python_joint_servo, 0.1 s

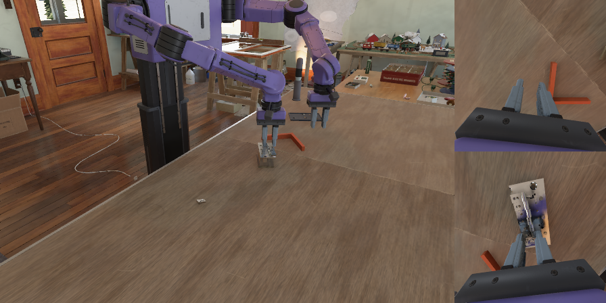R joints 78 0 69 61 66 78 86, 511 45 56, 1 0 -100, -69 -72 0, 23. L joints 89 35 61 73 79 73 -28, 580 240 92, 0 0 -100, -69 -72 0, 29. Torso joints 816. Base. Camera 1161 -746 524, -66 60 -45, 67 74 0
right.servo_j([1.357, -0.004, 1.211, 1.073, 1.152, 1.367, 1.500])
right.gripper.move(0.023)
left.servo_j([1.562, 0.608, 1.060, 1.271, 1.376, 1.269, -0.494])
left.gripper.move(0.029)
torso.move(0.816)
base.move(0.000, 0.000, 0.000)

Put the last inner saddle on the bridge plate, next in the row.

right.servo_j([1.351, -0.008, 1.211, 1.062, 1.157, 1.369, 1.490])
right.gripper.move(0.000)
left.servo_j([1.561, 0.606, 1.060, 1.267, 1.377, 1.269, -0.496])
